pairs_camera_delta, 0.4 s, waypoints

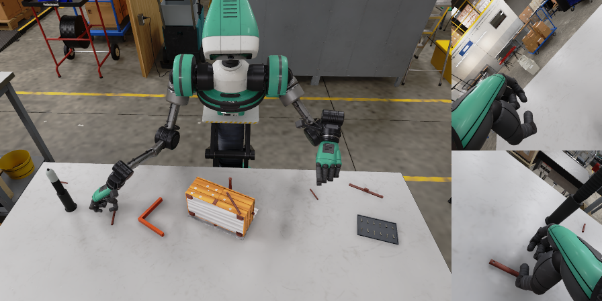R -492 253 1246, 2 82 57, -99 7 -7, 14, tips 17 26 106, 17 67 107, 6 43 74, -10 40 66, -21 39 59. L 306 107 989, -1 93 38, 30 -36 88, 8, tips 17 -30 106, 18 -63 108, 6 -43 74, -10 -40 66, -21 -39 60. Base. Camera 1053, -1 -73 -69

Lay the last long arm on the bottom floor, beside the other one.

R: position x=+25 y=+7 z=+10 rotation rx=-2.6 ry=+0.3 rz=-0.3 grip=-14 thumb thumb_x=+2 thumb_y=+21 thumb_z=-9 index index_x=+3 index_y=-20 index_z=-9 middle middle_x=+0 middle_y=+0 middle_z=-5 ring ring_x=+0 ring_y=+0 ring_z=-5 little little_x=+1 little_y=+0 little_z=-3 | L: position x=+0 y=+0 z=+0 rotation rx=-0.1 ry=+0.0 rz=+0.0 grip=+1 thumb thumb_x=+0 thumb_y=+0 thumb_z=+0 index index_x=+0 index_y=+1 index_z=+0 middle middle_x=+0 middle_y=+0 middle_z=-1 ring ring_x=+0 ring_y=+0 ring_z=+0 little little_x=+1 little_y=-1 little_z=+0 | base forward=+0 left=+0 turn_left=+0.0
